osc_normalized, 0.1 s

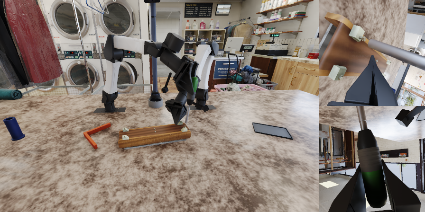R 377 147 982, 57 66 -49, -80 59 -13, 33. L 372 89 838, 65 -54 -54, 34 -43 84, 0. Camera 922 -11 1167, -91 4 -41, 5 100 -1

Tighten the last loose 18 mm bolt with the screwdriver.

[0.000, -0.003, -0.003, 0.000, 0.000, 0.000, 0.40, 0.000, 0.002, -0.002, 0.000, 0.000, 0.000, 1.00]
